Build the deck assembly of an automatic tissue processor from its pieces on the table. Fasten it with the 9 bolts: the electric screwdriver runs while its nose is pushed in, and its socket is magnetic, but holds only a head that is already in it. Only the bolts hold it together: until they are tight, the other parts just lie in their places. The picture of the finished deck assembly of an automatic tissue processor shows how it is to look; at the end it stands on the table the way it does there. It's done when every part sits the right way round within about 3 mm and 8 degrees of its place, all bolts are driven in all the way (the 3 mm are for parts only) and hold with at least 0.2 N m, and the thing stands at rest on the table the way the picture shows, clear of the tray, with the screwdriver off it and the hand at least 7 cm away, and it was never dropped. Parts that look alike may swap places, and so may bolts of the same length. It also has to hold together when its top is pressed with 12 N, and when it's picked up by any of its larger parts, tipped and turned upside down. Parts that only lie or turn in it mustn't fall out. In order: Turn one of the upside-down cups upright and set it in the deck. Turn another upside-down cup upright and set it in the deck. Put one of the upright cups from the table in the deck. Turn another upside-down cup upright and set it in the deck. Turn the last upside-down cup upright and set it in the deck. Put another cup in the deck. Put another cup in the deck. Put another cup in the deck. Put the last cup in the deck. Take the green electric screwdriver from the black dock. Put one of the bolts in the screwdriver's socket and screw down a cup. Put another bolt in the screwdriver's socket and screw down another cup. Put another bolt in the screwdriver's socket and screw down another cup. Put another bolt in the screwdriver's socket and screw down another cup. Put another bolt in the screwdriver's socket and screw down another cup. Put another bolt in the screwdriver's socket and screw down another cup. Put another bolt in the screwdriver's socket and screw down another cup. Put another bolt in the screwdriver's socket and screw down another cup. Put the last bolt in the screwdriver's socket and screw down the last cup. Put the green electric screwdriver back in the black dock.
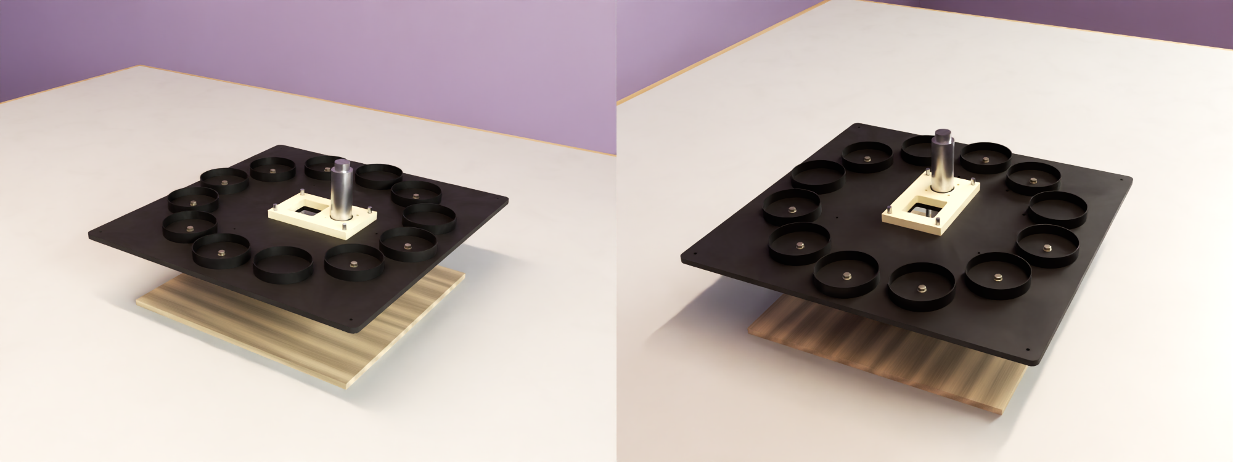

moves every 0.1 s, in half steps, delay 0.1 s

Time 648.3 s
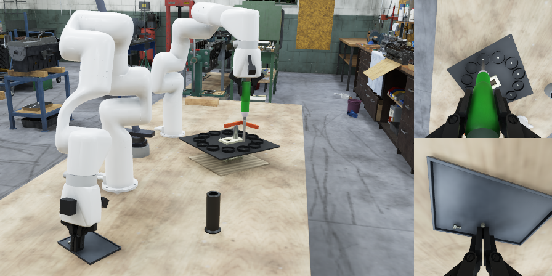C517 R419646481492598481592500460002e428513561 L537572627501600500400501491034e482519718

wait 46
R500500500
R501486502 L495492504
R506470505 L490482507500498500500
R519454519500498500500 L482470510500496500500
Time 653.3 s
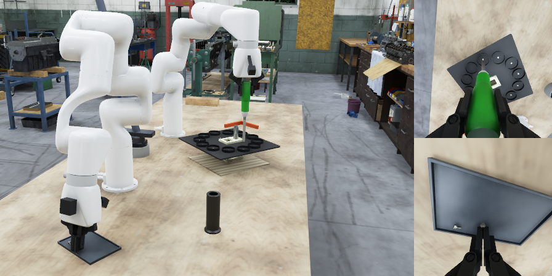C517 R419644482492598481592500460002e427512564 L537572628501600500400501491034e482519719

R536448543 L479464513500494500500
R549444562506498500500 L476464516500494500500
R557440570511498501500 L476462518500494500500
R562444579517496501500 L478468515500494500500
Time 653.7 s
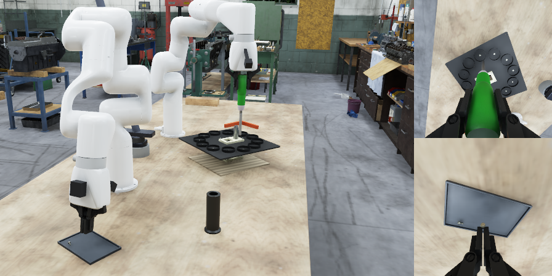C517 R425635489492598482592500461002e424510578 L533566630501600500401501488034e480517721

R565446582521494500500 L481472512
R568454584527494498500 L486476509500498500500
R570460585530494497500 L491484505
R575466588530492497500 L495492504
